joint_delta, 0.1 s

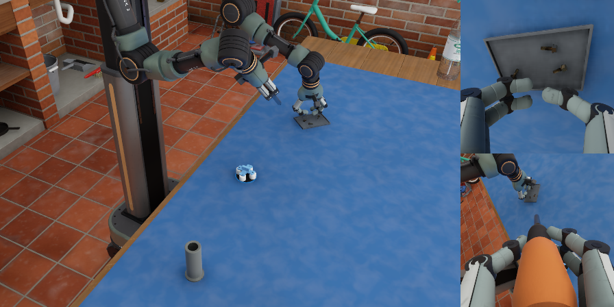R joints 12 1 104 46 -107 49, 475 -81 315, 4 68 -73, 87 -39 -32, 21, tips 0 -19 145, 12 20 146, -12 19 146. L joints 17 0 54 -16 -72 45, 476 303 21, -2 27 -96, -76 -63 -16, 10, tips 0 14 130, 12 -13 131, -12 -13 130. Torso joints 889. Base. Camera 958 -1062 924, -41 68 -61, 85 53 1

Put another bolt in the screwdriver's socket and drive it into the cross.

R500500502500499501486t500522491i500479491m500481492 L493510514556501455501i500500500m500500500 B500500500
